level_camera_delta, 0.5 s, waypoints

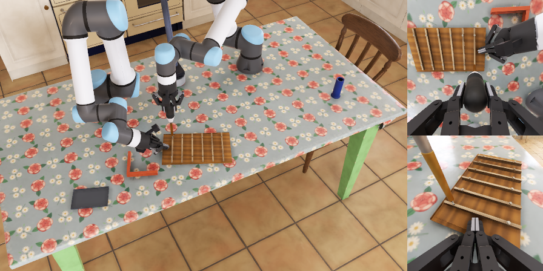R -198 1359 1195, 72 64 28, 37 -1 -93, 0. L -162 1178 1258, -1 100 -3, -100 -1 -2, 36. Camera 2151, -1 73 68, 100 1 0

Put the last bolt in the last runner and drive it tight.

R500501501 L500506500500500500491
